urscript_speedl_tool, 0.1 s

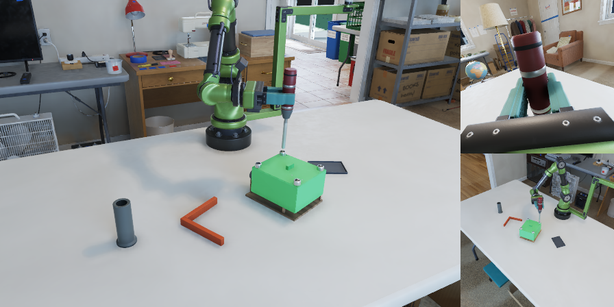R 163 304 970, 99 0 -13, -13 2 -99, 34. Camera 581, 0 44 90, 100 -1 0

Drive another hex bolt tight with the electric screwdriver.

speedl(in_tool([-0.013, 0.001, -0.005, 0.00, 0.00, 0.00]), a=5)
rq_move(255)
